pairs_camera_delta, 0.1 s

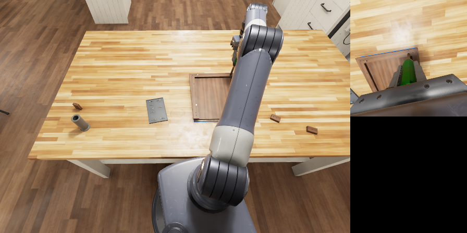R 327 -305 853, 0 51 86, 99 -13 8, 30. Base. Camera 1481, 0 -51 -86

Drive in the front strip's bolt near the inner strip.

position x=+0 y=+3 z=+5 rotation rx=+0.0 ry=+0.0 rz=-0.1 grip=-30
